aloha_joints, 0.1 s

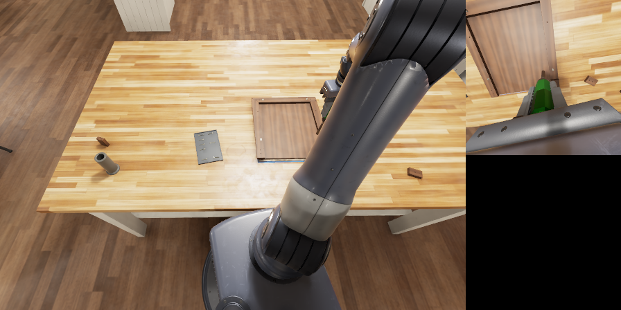R joints 39 34 85 0 62 -35, 420 -287 935, 0 1 -100, -6 -100 -1, 30. Torso joints 471. Base. Camera 7 138 1481, 50 -11 -86, -22 -98 0
[0.673, 0.589, 1.477, -0.002, 1.074, -0.617, 0.27, 0.471, 0.000, 0.000, 0.000]

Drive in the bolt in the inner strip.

[0.723, 0.619, 1.437, -0.010, 1.084, -0.661, 0.00, 0.471, 0.000, 0.000, 0.000]
